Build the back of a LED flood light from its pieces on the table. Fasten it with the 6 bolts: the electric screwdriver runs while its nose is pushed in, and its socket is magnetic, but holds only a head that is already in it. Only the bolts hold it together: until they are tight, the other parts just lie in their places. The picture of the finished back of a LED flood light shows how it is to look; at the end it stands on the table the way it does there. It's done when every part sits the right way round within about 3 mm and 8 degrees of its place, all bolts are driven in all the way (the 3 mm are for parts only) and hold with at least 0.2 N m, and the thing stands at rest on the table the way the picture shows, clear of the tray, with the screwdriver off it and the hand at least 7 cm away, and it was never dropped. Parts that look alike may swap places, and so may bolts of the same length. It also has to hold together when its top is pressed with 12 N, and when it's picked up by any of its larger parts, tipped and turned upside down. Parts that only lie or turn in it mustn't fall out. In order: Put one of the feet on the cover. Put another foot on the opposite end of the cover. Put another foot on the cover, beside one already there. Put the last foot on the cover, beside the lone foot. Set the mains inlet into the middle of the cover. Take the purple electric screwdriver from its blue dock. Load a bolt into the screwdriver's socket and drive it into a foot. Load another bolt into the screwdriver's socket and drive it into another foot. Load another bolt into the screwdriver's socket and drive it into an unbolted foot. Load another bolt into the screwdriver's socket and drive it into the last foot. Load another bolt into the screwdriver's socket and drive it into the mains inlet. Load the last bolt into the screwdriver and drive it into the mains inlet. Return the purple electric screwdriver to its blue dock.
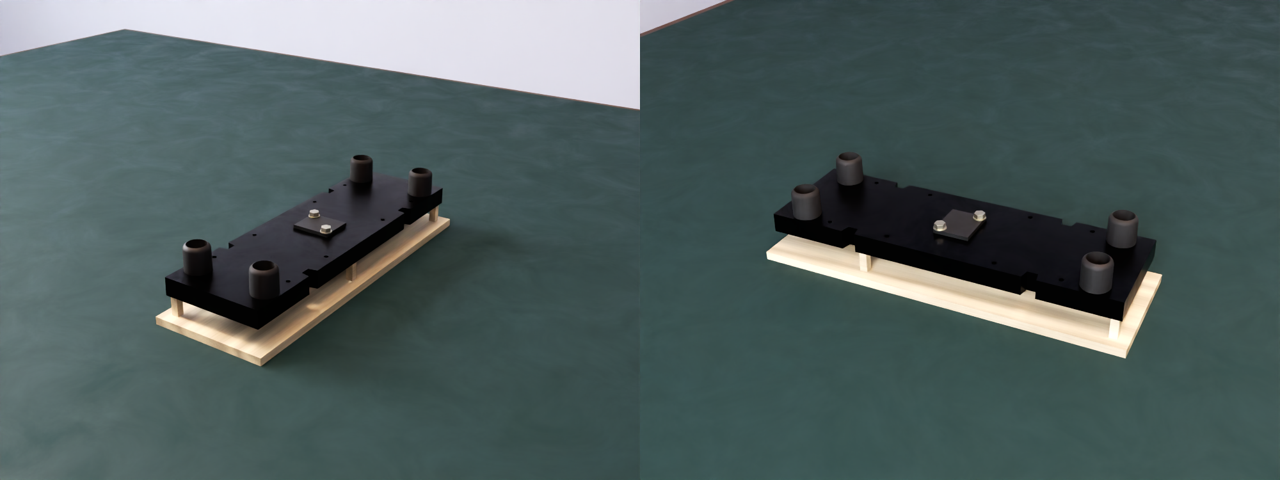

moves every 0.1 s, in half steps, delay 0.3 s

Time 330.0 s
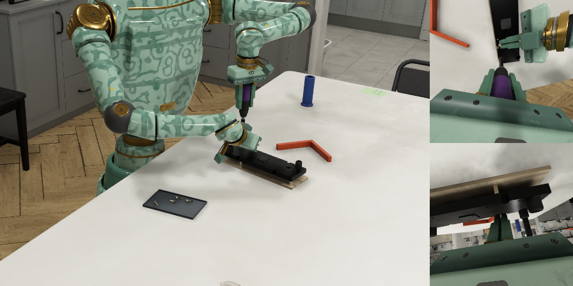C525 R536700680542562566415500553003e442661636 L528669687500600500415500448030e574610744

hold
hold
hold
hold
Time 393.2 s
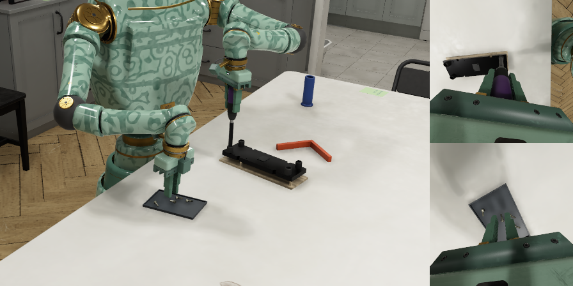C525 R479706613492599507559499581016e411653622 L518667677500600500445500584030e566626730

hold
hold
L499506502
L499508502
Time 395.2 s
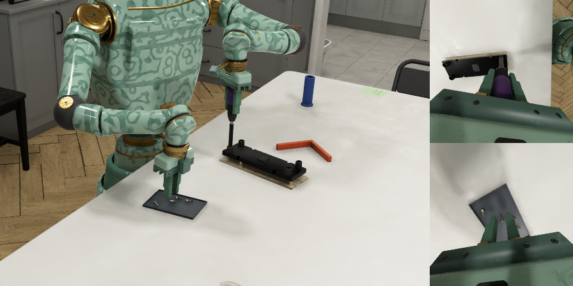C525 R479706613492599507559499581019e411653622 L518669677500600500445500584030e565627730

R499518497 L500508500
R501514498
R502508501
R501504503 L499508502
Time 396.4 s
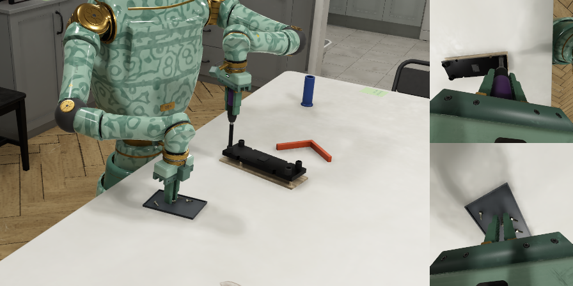C525 R479711612492599507559499581010e412656624 L518669677500600500445500584031e565627730

hold
hold
L500508500
hold
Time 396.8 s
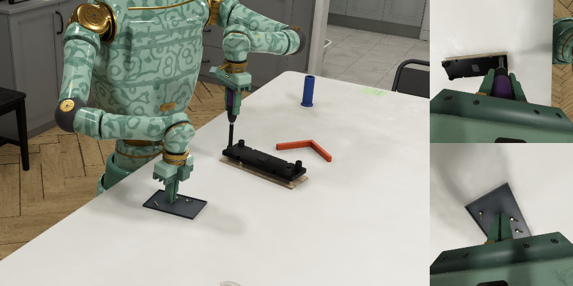C525 R479711612492599507559499581003e411656624 L518669677500600500445500584031e565627730

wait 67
R499494502
R501484503500502500500
R504472506501514498500
R509466511503528497500
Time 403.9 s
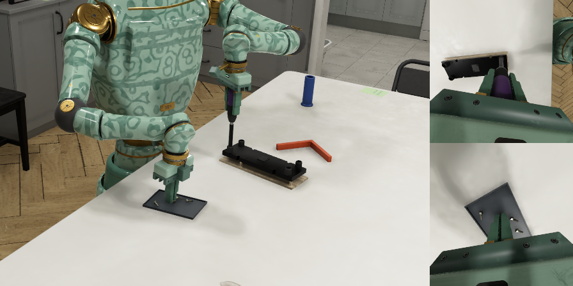C525 R479711612492599507559499581003e411656624 L518669677500600500445500584031e565627730

R517474518506546496500
R525484525508562494500
R530492531510570495500 L499510502
R530494531512572496500
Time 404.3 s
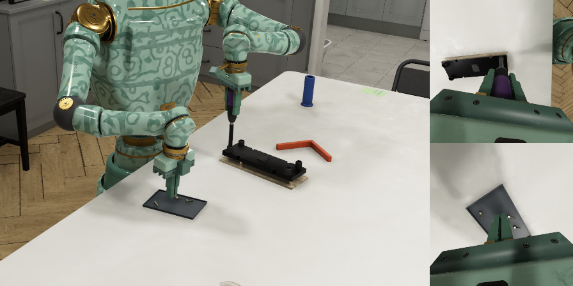C525 R480706614494599508567498574003e411654623 L518669677500600500445500584031e565627730

R527496532514572496500
R527494532515572499500 L500508500
R528494531517572499500
R528492531519572500500e500510506
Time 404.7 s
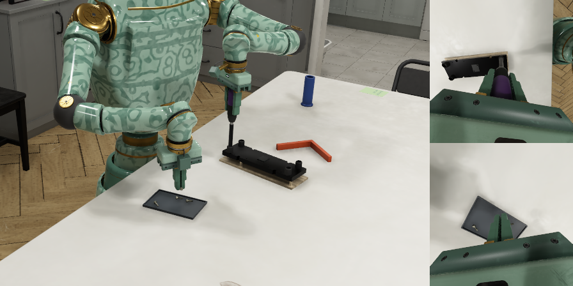C525 R486704619503599516593492535003e411653622 L518669677500600500445500584031e565627730

R528492531520572503500
R528494531522572503500
R528494531524570504500
R527494532525570506500
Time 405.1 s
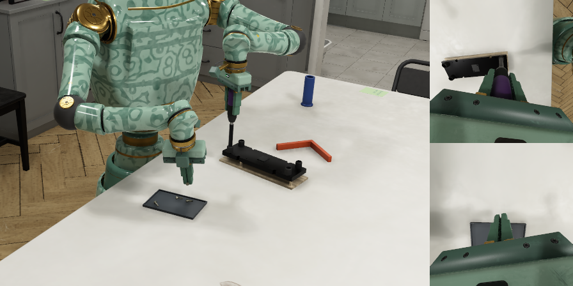C525 R492703625513596523598491482003e411654623 L518669677500600500445500584031e565627730

R527492532529568508500
R528492531531568508500
R528492531530568510500
R527494532532566513500
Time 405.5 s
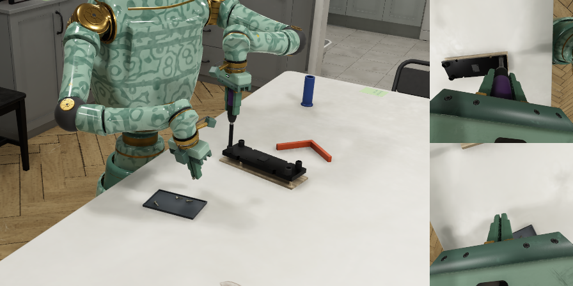C525 R497701631523593529576501435003e412655623 L518669677500600500445500584031e565627730

R525494532534564512500
R526492530536564512500
R526492530537564515500
R528492531538562517500e507514511
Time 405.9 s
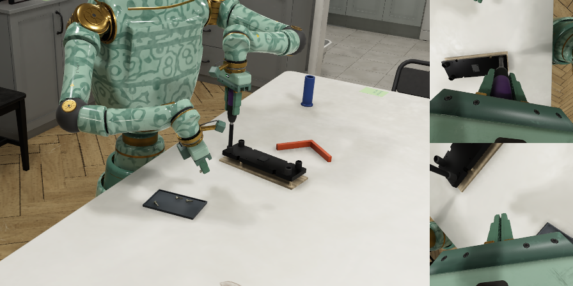C525 R502700637532588535536523410003e413656624 L518669677500600500445500584031e565627730

R528492531540560518500
R528492531543560517500
R528492531542558519500
R527490532544556519500
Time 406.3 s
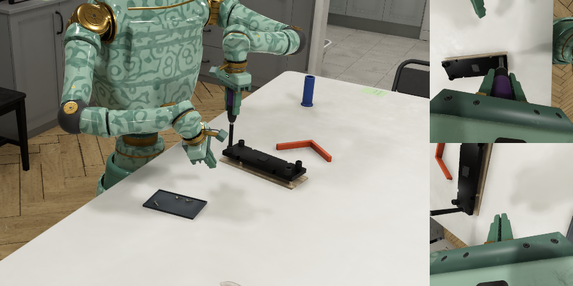C525 R507699644541582541490548413003e413658626 L518669677500600500445500584031e565627730

R528490531545554522500
R528492531547554522500
R528492531549552523500
R526492530549550523500
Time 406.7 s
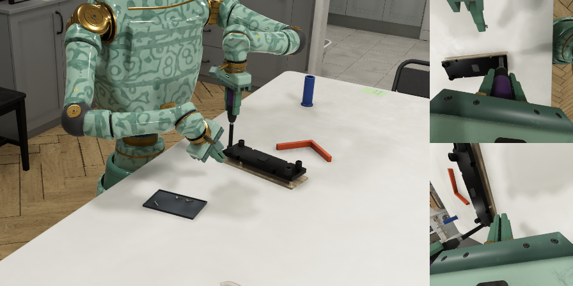C525 R512697651548574546451567444003e415660627 L518669677500600500445500584031e565627730

R526492530550548526500
R526492530552546526500
R526490530554544527500
R526490530554544527500
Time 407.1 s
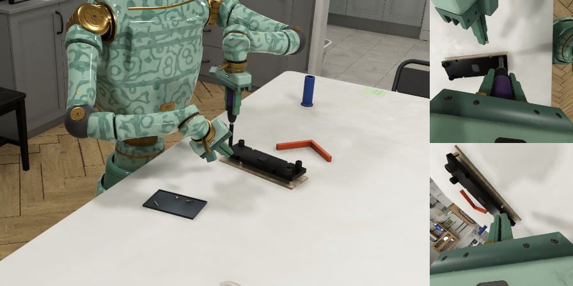C525 R518695658555566552427568492003e416662629 L518669677500600500445500584031e565627730

R526490530554542529500
R526492530555540529500e511518518
R524496529552534526500
R523504527545528524500
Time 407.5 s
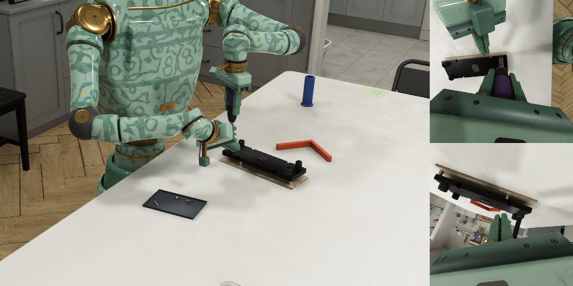C525 R523693665560556556420545540003e419665632 L518669677500600500445500584031e565627730

R520518522530520517500
R518532517516512508500
R513536513508504503500
R508532507
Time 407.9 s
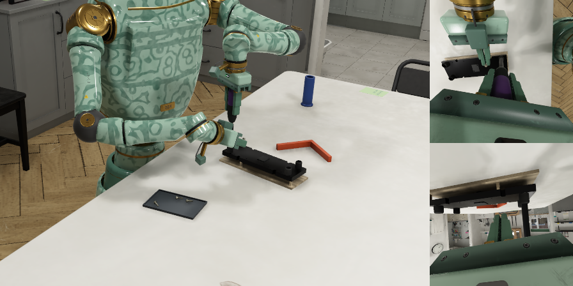C525 R529692671564547560428509569003e421668635 L518669677500600500445500584031e565627730

R503522503
R500512500
R500506500
R500504500
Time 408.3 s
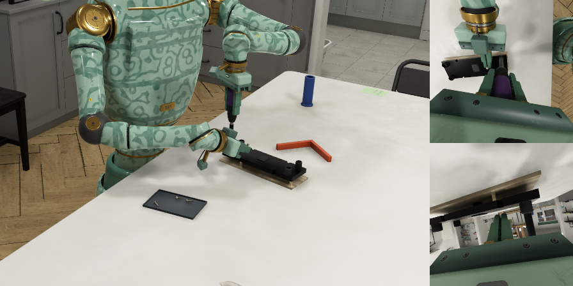C525 R532698674566545561432500573003e424671639 L518669677500600500445500584031e565627730

R500504500
hold
hold
L500510500
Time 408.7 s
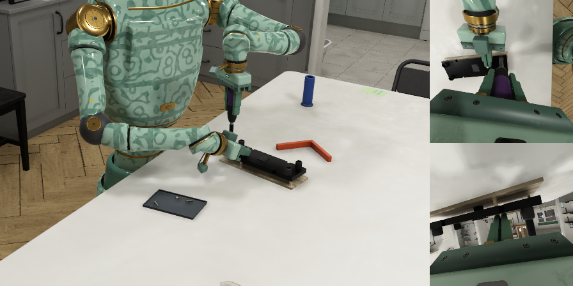C525 R532700674566545561432501573003e424672640 L518669677500600500445500584031e565627730

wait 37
L500508500
L500502500
L499492502
L499474502
L499450502
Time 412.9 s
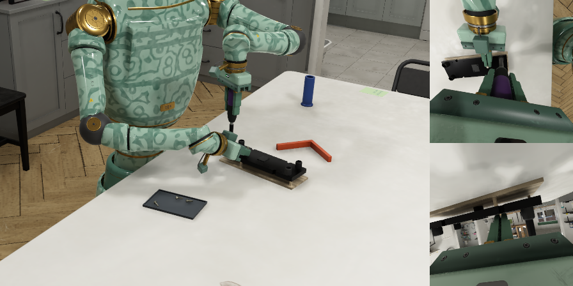C525 R532700674566544561432501573003e424672640 L518669677500600500445500584031e565627730

L500420500
R498502499 L504414495e502434494
R498494499 L515422488
R498482499501500498500 L528440480
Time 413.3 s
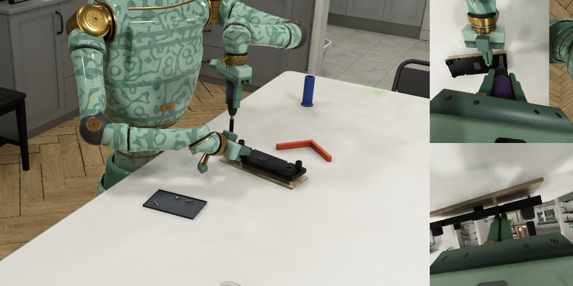C525 R532700674566544561432501573003e424672640 L518662677500600500445500584031e566622730

R498470499504500495500 L539460473
R497466497507500492500 L541476472
R496468494510500489500 L536488476
R493470496513500487500 L524494485
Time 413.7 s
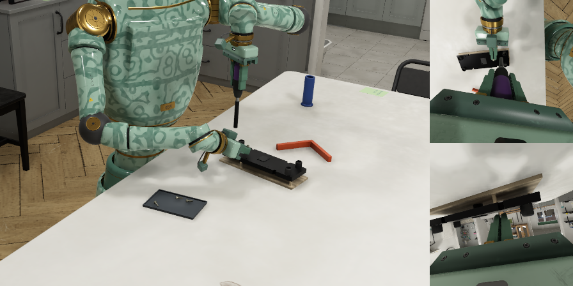C525 R532699674566544561432501573003e423671640 L521649675500600500445500584030e566610729

R491474495513500486500
R493476496511500487500
R495484496510500491500
R496490499
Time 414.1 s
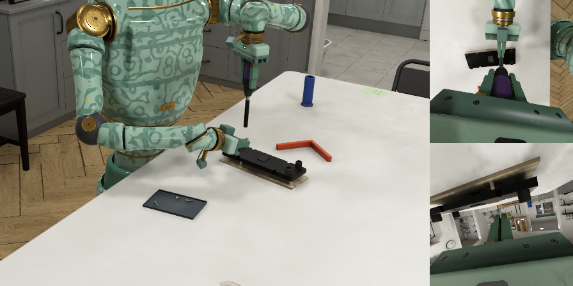C525 R531692673569536563432501573003e421672640 L529646670500600500445500584030e566608729

R497496501503500497500
hold
hold
hold
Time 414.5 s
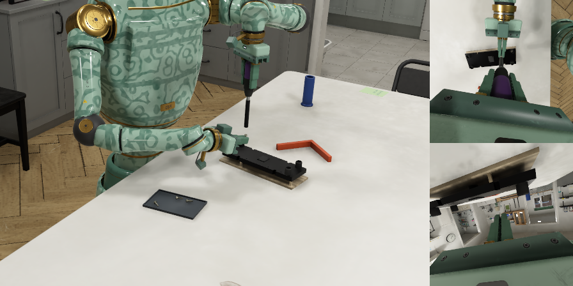C525 R530688672571527565432501573003e419673641 L529646670500600500445500584030e566608729

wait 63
L499500502
L501508503
L501514503
L499518502
L499518502e500524500
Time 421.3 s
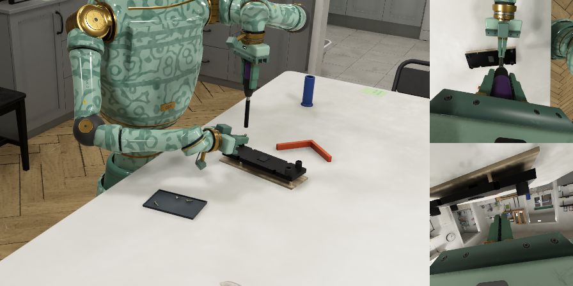C525 R530688672571526565432501574003e419673642 L529646670500600500445500584030e566609729

L499516502
R500498500 L497510501
L497506501
hold
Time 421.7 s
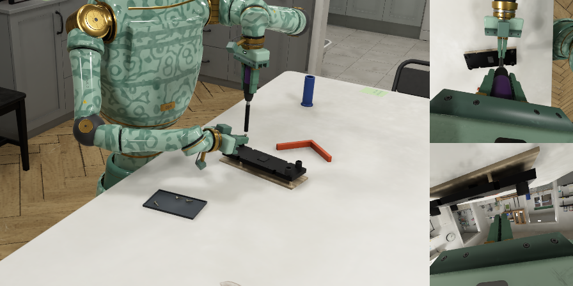C525 R530688672571526565432501574003e419673642 L529650670500600500445500584030e566612729

L499502502
L500502500
hold
hold
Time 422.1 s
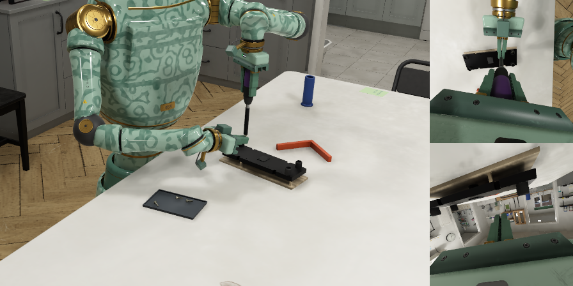C525 R530688672571526565432501574003e419673642 L529652670500600500445500584030e566614729

hold
hold
hold
hold
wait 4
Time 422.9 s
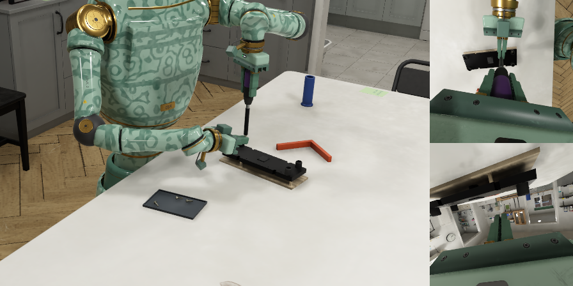C525 R530689672571526565432501574003e419673642 L529652670500600500445500584030e566614729

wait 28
L499502502
hold
L499504502500496500500
L499504502500470500500
L500502500500438500500
L500502500500418500500
L500502500500414500500e502474505
L499502502500414500500
L499502502500414500500
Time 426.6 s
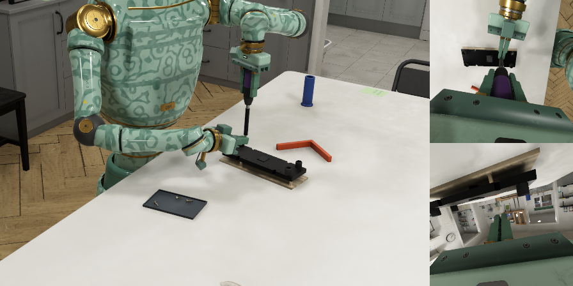C525 R530689672571526565432501573003e419673642 L529652670500600500429500570030e567612730

L499502502500414500500
L497500501500414500500
L499498502500414500500e499474504
L499498502500420500500
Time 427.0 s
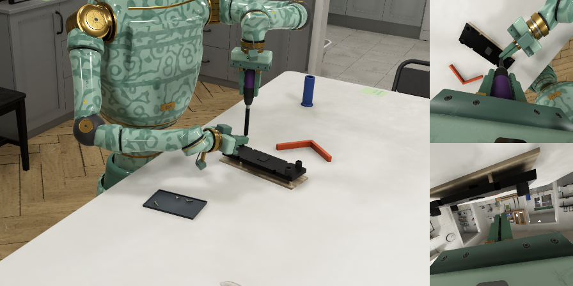C525 R530689672571526565432501574002e419673642 L529652669500600500401500516030e567605731

L500498500499446502500
hold
hold
L497498501
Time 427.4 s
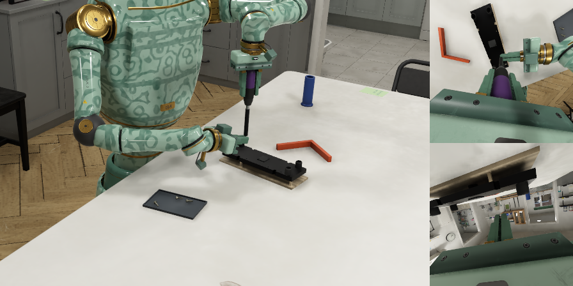C525 R530688672571526565432501573002e419674642 L529653669500600501410501457030e567599731

hold
hold
hold
hold
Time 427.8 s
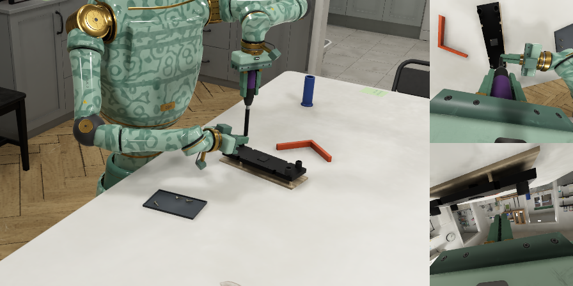C525 R530688672571526565432501574003e419673642 L530653669500600501414500448030e567598732

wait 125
R499500502500500500517
hold
hold
hold
R495496496 L499492502
R487494489 L499482502
